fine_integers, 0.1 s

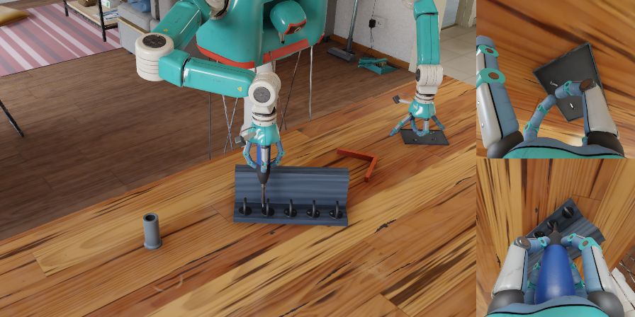R 432 -426 938, 0 1 -100, -75 66 0, 28, tips 0 -20 123, 20 0 122, 0 21 123, -22 0 122. L 499 249 790, -1 0 -100, -88 48 1, 4, tips 0 9 111, 96 0 109, 0 -9 111, -94 0 110. Base. Camera 1241 -1269 1702, -62 57 -54, 68 73 0
43218,-42557,93824,-12957,28551,75,2794,0,-2025,12295,1999,0,12245,0,2109,12273,-2151,0,12201,49880,24903,79035,15981,-27008,-99,413,0,887,11077,9576,0,10870,0,-866,11074,-9435,0,11026,0,0,0

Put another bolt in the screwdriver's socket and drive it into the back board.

43193,-42542,93987,-12964,28549,69,1324,0,1170,10092,-2098,200,8743,200,-2192,8574,1843,300,8995,49935,25127,77915,16007,-27028,-69,442,0,901,11086,9605,0,10844,0,-895,11073,-9664,0,10871,10,-1,2
